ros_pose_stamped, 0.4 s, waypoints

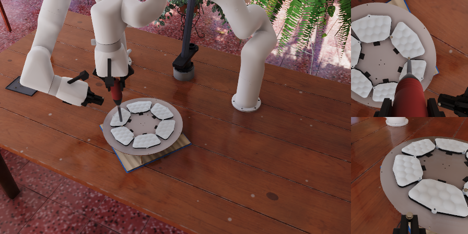R 432 -174 118, -44 76 -49, 87 50 0, 2. L 470 -40 276, 0 -1 -100, 48 -87 1, 36. Camera 1195 552 1015, -64 -32 -70, -44 90 0
right_pose: {position: {x: 0.4323, y: -0.1744, z: 0.1181}, orientation: {x: -0.431, y: -0.747, z: -0.253, w: 0.438}}
right_gripper: {position: 0.0019}
left_pose: {position: {x: 0.4704, y: -0.0397, z: 0.2759}, orientation: {x: 0.968, y: 0.250, z: -0.001, w: 0.003}}
left_gripper: {position: 0.0365}

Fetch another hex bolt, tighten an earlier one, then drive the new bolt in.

right_pose: {position: {x: 0.4326, y: -0.1740, z: 0.1179}, orientation: {x: -0.430, y: -0.747, z: -0.253, w: 0.438}}
right_gripper: {position: 0.0000}
left_pose: {position: {x: 0.4701, y: -0.0395, z: 0.2725}, orientation: {x: 0.971, y: 0.241, z: -0.001, w: 0.002}}
left_gripper: {position: 0.0000}
